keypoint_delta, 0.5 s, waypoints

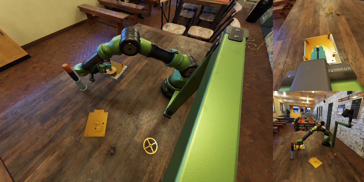R -206 459 524, 38 54 75, 89 -1 -45, 7. Camera 534, 0 83 55, 100 0 0

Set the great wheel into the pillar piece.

R499503499507499497494500503
